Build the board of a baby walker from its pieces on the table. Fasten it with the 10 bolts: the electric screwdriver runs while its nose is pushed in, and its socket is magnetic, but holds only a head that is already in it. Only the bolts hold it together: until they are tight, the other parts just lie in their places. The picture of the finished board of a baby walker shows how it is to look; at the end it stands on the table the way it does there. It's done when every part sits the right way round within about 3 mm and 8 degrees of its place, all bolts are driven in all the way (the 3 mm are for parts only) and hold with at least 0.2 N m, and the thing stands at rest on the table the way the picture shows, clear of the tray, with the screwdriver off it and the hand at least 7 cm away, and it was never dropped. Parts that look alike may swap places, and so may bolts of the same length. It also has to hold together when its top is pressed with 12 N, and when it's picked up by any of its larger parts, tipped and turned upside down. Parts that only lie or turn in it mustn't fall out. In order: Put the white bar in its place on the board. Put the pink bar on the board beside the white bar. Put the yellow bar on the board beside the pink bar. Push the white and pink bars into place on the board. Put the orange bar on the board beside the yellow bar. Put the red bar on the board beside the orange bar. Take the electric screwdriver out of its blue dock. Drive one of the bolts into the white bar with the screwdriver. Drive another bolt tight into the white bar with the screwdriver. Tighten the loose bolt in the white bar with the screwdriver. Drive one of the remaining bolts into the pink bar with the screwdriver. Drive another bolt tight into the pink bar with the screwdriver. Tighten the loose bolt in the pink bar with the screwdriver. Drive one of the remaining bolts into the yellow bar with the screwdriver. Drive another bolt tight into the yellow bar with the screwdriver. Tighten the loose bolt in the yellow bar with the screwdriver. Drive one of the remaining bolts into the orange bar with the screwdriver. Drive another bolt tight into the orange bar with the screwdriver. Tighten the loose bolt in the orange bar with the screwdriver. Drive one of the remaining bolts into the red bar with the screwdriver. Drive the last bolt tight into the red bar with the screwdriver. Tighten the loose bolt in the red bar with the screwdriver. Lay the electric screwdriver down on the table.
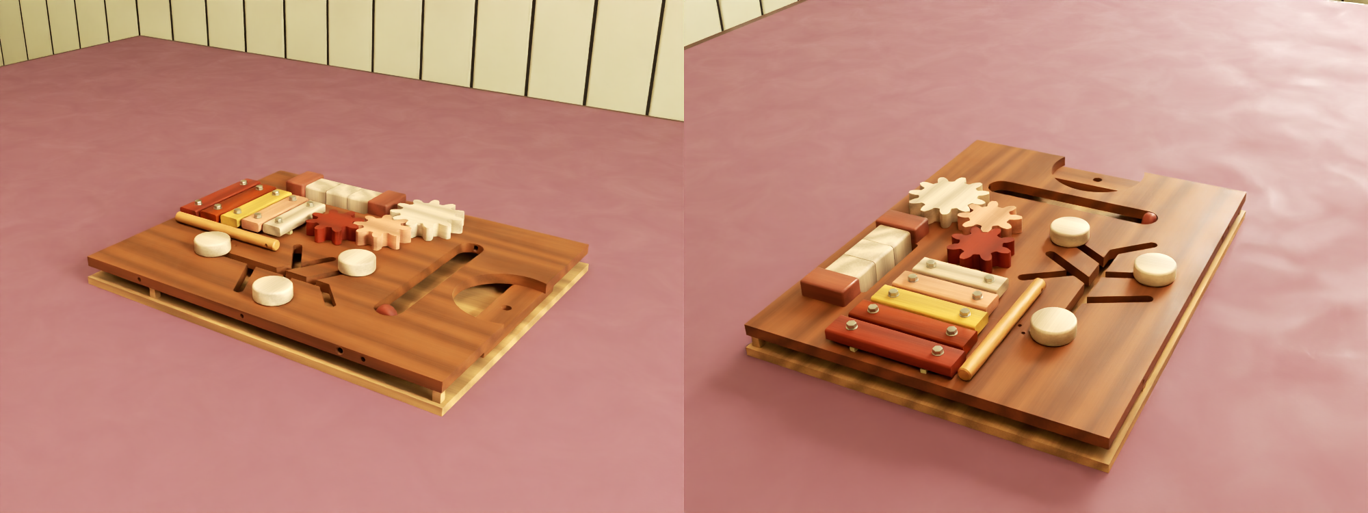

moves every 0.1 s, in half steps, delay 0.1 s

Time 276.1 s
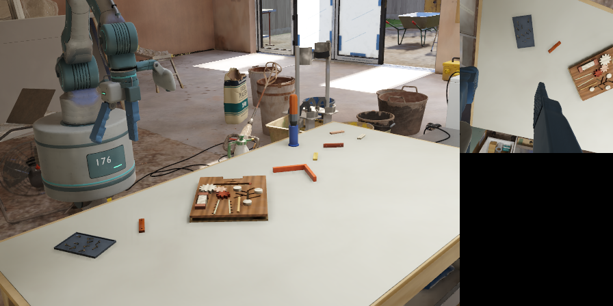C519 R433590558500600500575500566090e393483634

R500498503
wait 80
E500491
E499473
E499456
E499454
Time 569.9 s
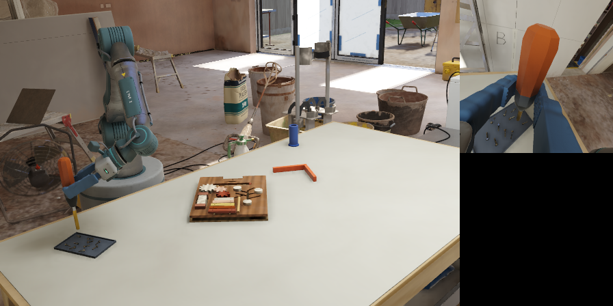C519 R375632579413545478476500597033e407538658

R496526507500498500500
hold
R501496504
hold
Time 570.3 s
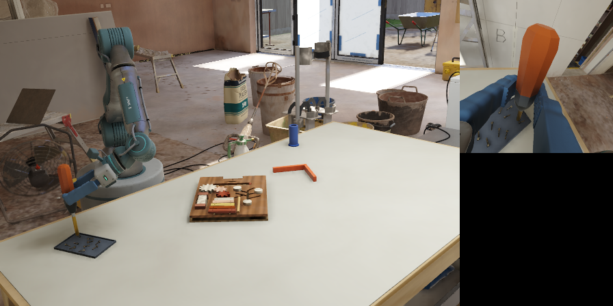C519 R375636580413545478475500597033e408539657

hold
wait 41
R501496504498492499500
R501498504498482499500
R500498506500478500500
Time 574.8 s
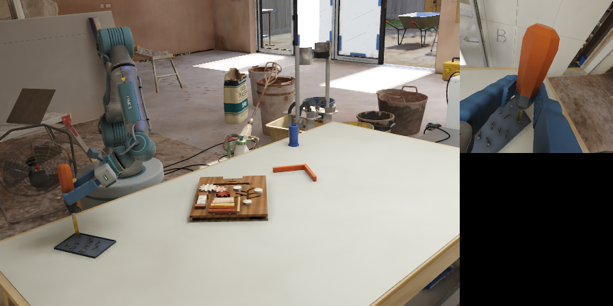C519 R375636580415545474471500596033e407538659

R500500506500478500500
R500502504500484500500
R501502503500492500500
hold
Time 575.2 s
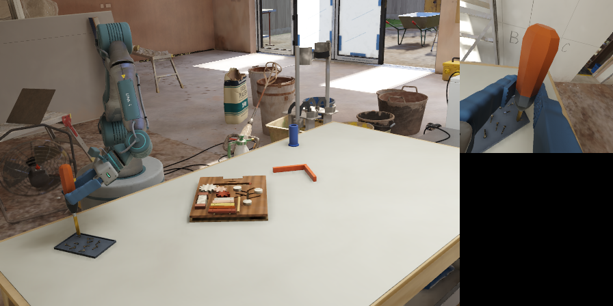C519 R375637580419545463458500591033e406536662

R501498503
R500498504
hold
R501498503
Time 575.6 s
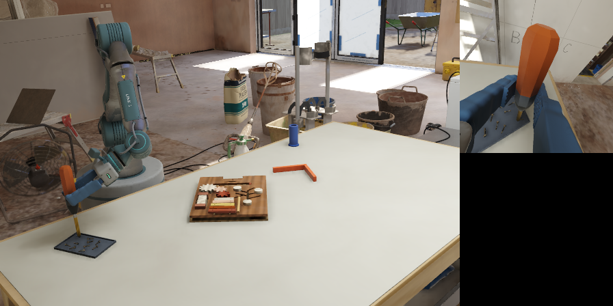C519 R375637580419545462458500591033e406536662

R501500503
hold
R501498503
R501496503
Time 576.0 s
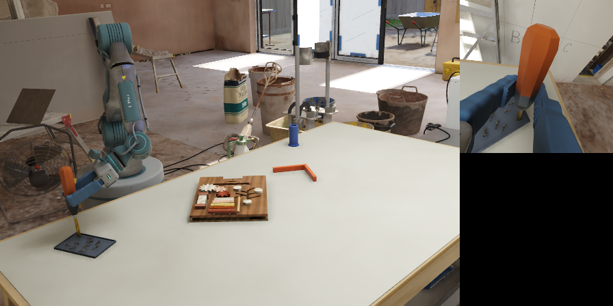C519 R375638580419545462458500591033e406536662

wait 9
R501498503
R500498504498498499500
R499498511498494499500
R499496517500492500500
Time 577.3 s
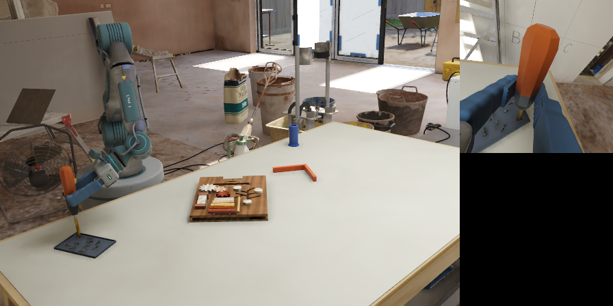C519 R375638581420545460456501590033e406535663

R499496520500492500500
R499498515500494500500
R500498509
hold
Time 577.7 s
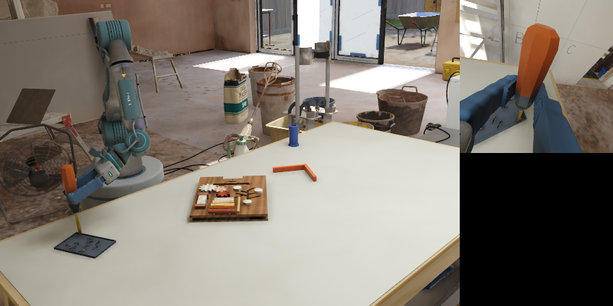C519 R374638583422545457452501588033e405534665

hold
hold
hold
hold
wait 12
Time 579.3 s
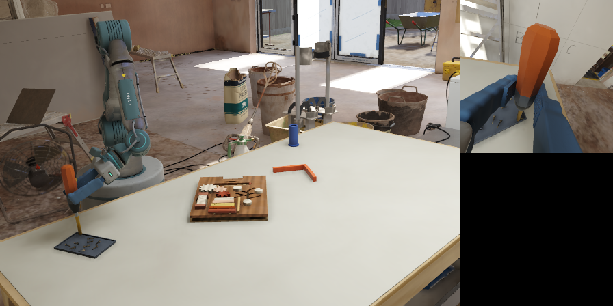C519 R374638583421545457452500588033e405534665

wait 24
R501496503
hold
R501492503
R499488506496502498500
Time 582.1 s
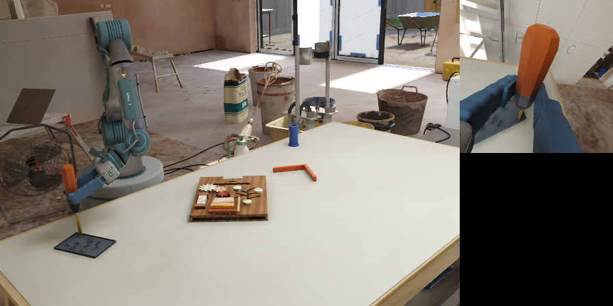C519 R375638583421545457452500588033e405534666

R494482511494506494500
R491486518489514490500
R486496524483520485500
R485502529479524482500
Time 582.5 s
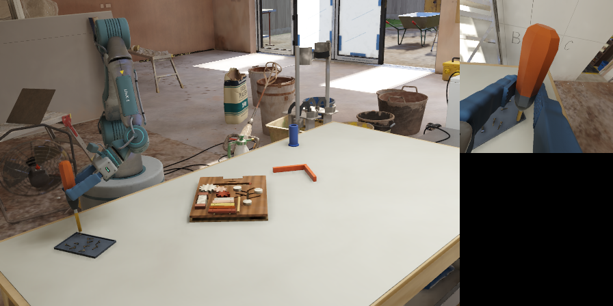C519 R373637586421547461461510591033e403532668

R486504533480526480500
R490506535479526480500
R491508533479526482500
R494510531478526483500
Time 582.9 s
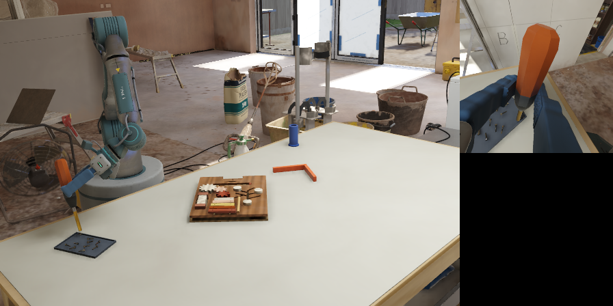C519 R370638592421553467479527594033e402531670

R496512532479526483500
R500512532480526482500
R502512532479528483500
R504512530480528483500
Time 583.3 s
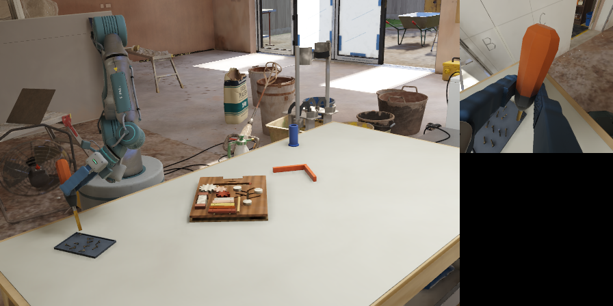C519 R370642599423559475505545589033e401530672

R508514529478528484500
R510514529479528485500
R513516527480528485500
R514516525479528485500
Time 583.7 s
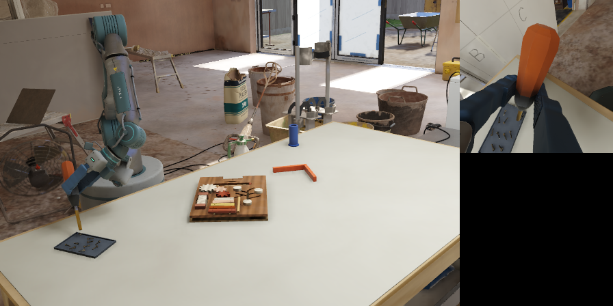C519 R372646605426564482529556578033e401530673

R517516523480528485500
R519516524481530485500
R522516522480530486500
R524516517481530486500
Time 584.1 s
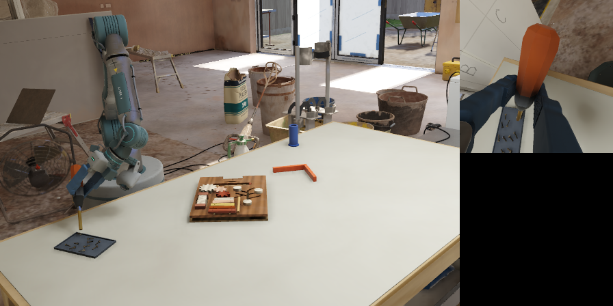C519 R375650609429569487549561562033e401530672

R527516515481530485500
R526514512480530486500
R527514510480530488500
R530514509481530488500
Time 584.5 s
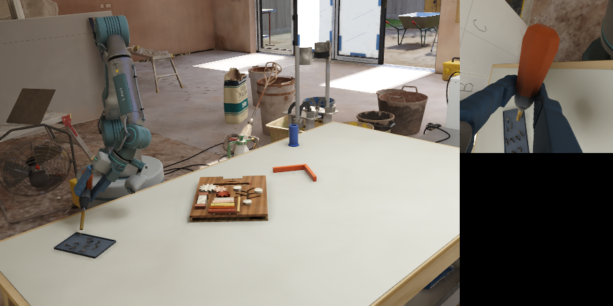C519 R381655611434575493568563536033e403531671

R531514507482530488500
R530514502482530487500
R531512501483532486500
R532510500484532488500
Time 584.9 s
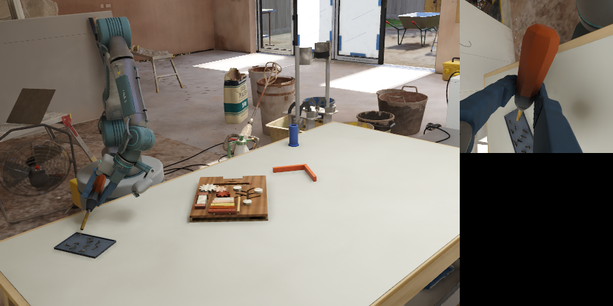C519 R388659612441580497580559510033e404532669

R532510498483532490500
R533510494483532489500
R533506490483532488500
R532506490485532488500
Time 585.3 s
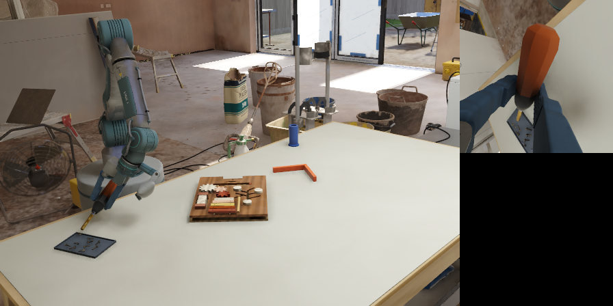C519 R395661610447585500584552483033e406534667

R533504486484532489500
R532504483485532490500
R531502481484532489500
R529500481486534489500
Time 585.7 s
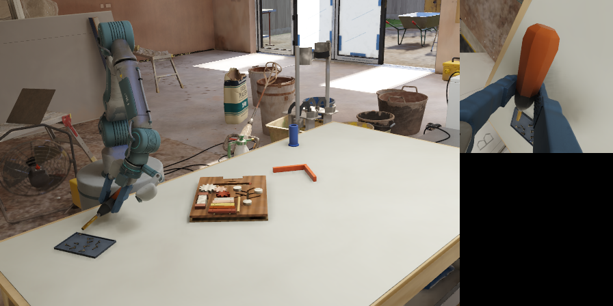C519 R401663607453588502581544460033e407535664

R530498478487534489500
R528496476486534491500
R525496474486534489500
R523496471487534488500
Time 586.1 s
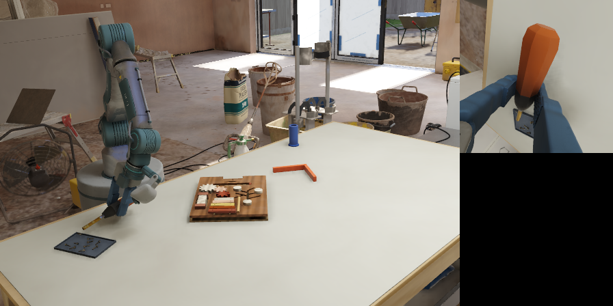C519 R408663601462593504568531434033e407537661

R523496470487534488500
R521492470487534491500
R517490469488534491500
R514490468488534490500
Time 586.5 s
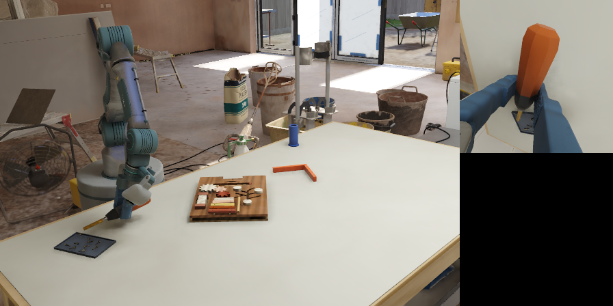C519 R412663594470595505550520416033e407538658

R514490467488534489500
R511488466490534490500
R507486465490534489500
R503484466490536488500
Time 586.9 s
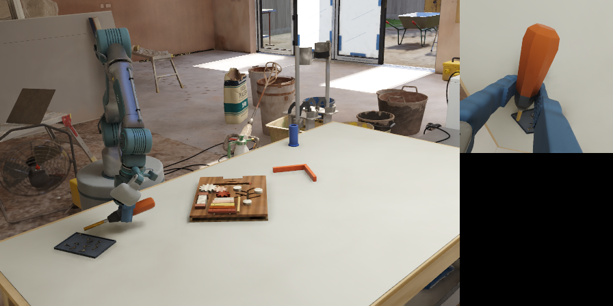C519 R415662586479598504527509404033e405540655

R502484467491536490500
R500484465493536490500
R497486465492534488500
R494484465491534489500
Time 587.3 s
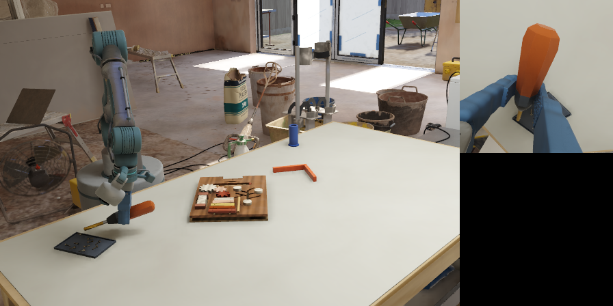C519 R414659578488599502501502400033e403541652

R491482466492536490500
R486482469494536490500
R484482468495536489500
R481482469494536489500
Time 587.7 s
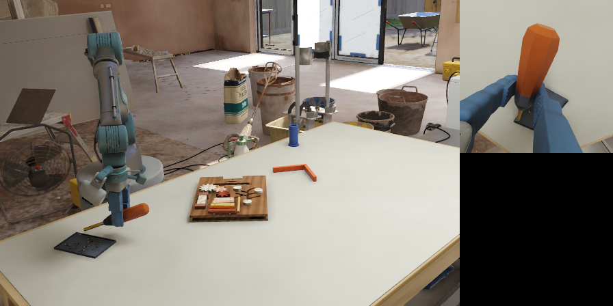C519 R412657570496600500474499403033e399542650

R479482470495536489500
R477482472495534487500
R475484474494534487500
R477488481497530490500
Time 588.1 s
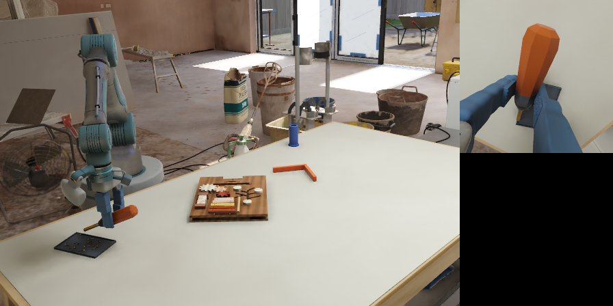C519 R407654563505600496449499414033e395543649

R480494486498522492500
R488496493498512497500
R496496501499506498500
hold
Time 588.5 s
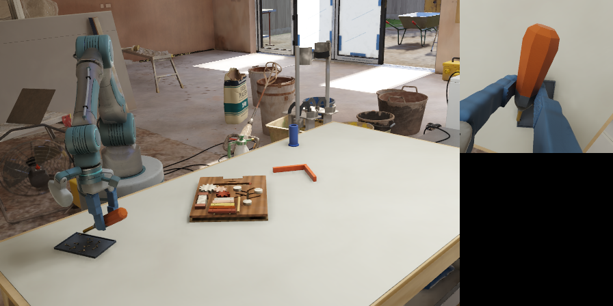C519 R404654561508600494440500420033e393543648

hold
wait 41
R498496501
R497498500500498500500
R494500499
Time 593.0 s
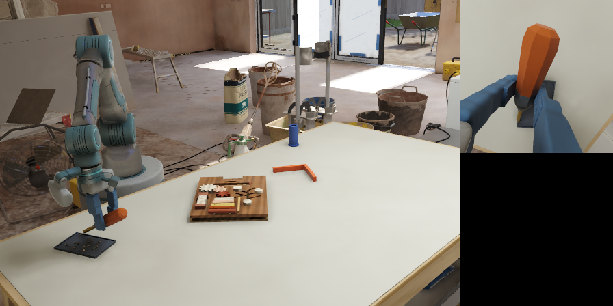C519 R404654561508600494440500420033e393543648

R494500499499498498500
R494500499499498498500
R497502502
R496504505
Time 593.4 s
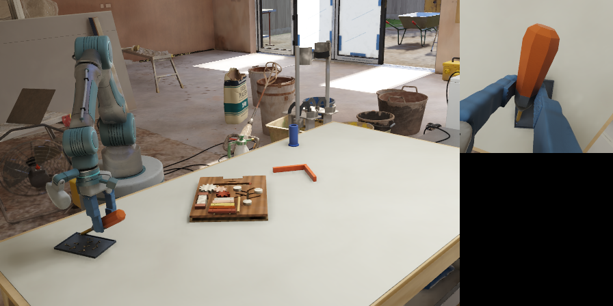C519 R403655560508599494441500419033e392544647

R497504510501500502500
R497502510502500503500
R500504507504500505500
R499504506504500505500
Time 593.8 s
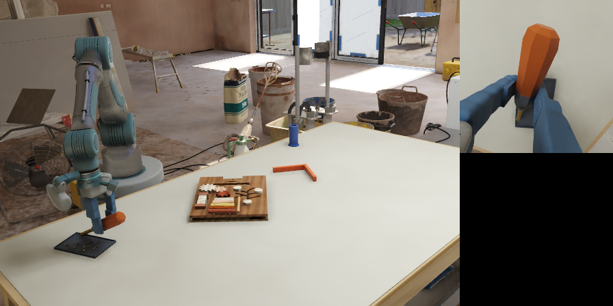C519 R402657561506600496441500419033e393544646

R497504507504500505500
R496508508506500505500
R500514503511502512500
R503522500514502517500
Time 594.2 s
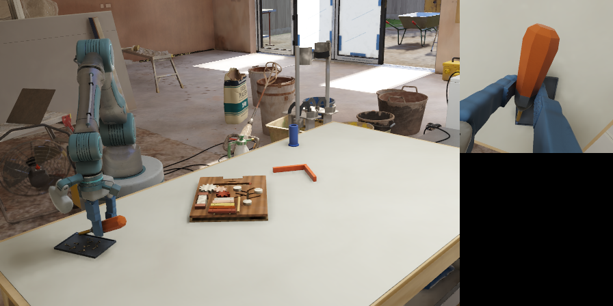C519 R402660562498600501442500419033e395547643

R504528502515502521500
R502524503513502518500
R502512503507500510500
hold
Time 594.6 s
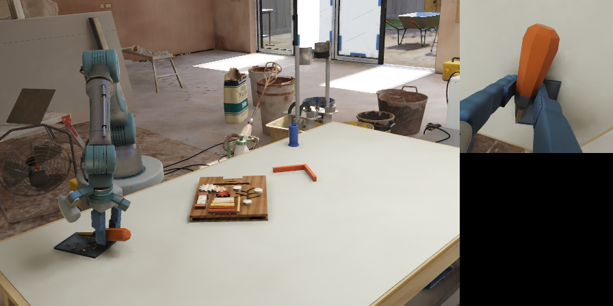C519 R402665561485598511442500419033e400554636

hold
R498498504
hold
hold
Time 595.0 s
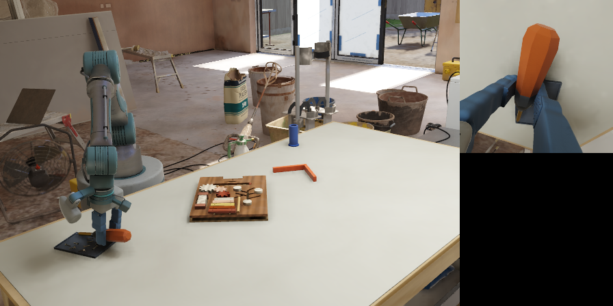C519 R402665561485598511442500419033e400554636

R499500506
R499502506
R499502506
R496502505
R495500506
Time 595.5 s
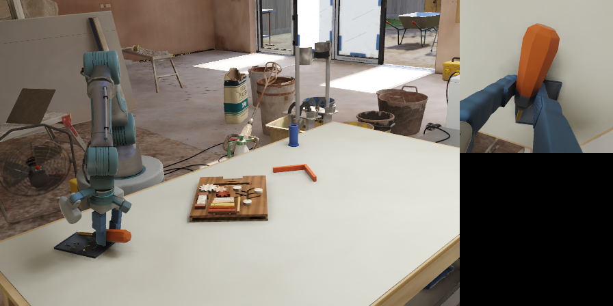C519 R402665561484598511442500419033e400554636

hold
hold
hold
hold
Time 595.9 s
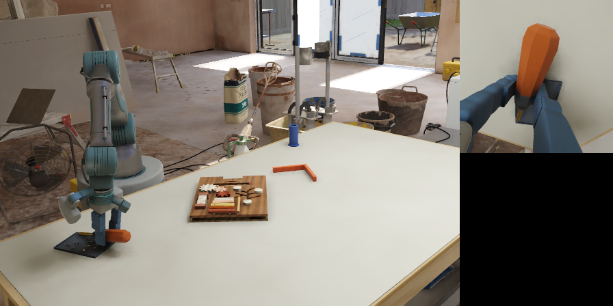C519 R402666561485598511442500419033e399554636

hold
R498496504
R500496503499500498500
R500496503
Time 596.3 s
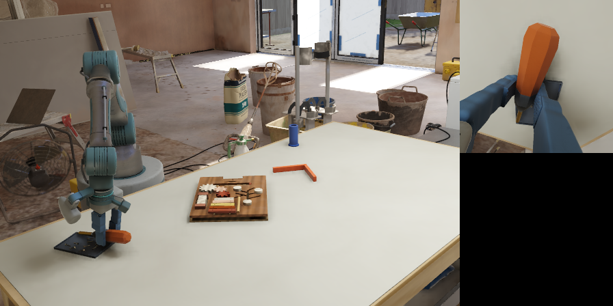C519 R402665561485598511441500419033e399554636

R500496503
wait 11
R500496503
R501496502
hold
R501496502
hold
R500496503
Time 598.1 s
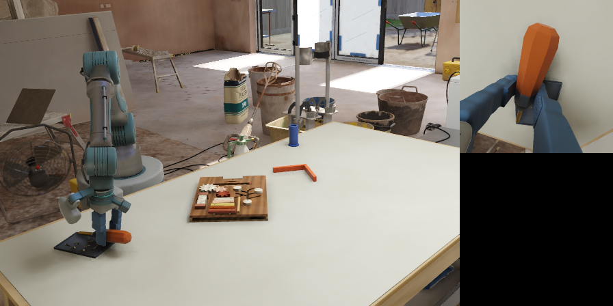C519 R402665561486598511441501419033e400554636

R498498504
R496500505
R496502505
R496502505
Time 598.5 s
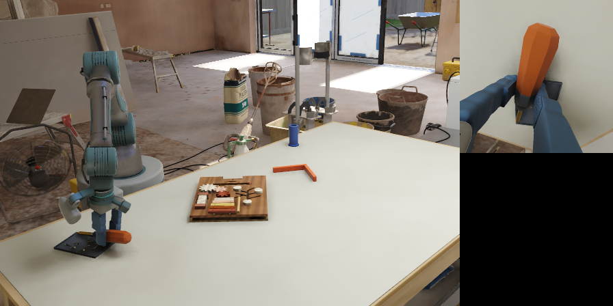C519 R402666561485598511441500419033e400554636

R496500505
hold
R495500506
hold
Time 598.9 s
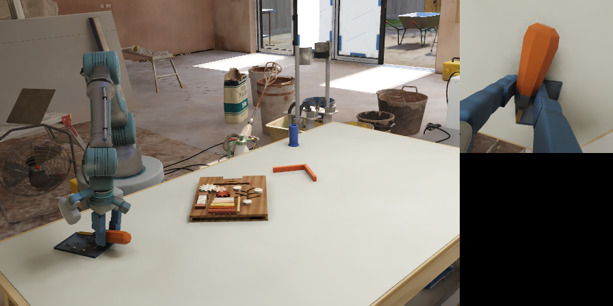C519 R402666561485598512441500419033e399554636

hold
R498498504
hold
R500496503
R500494503
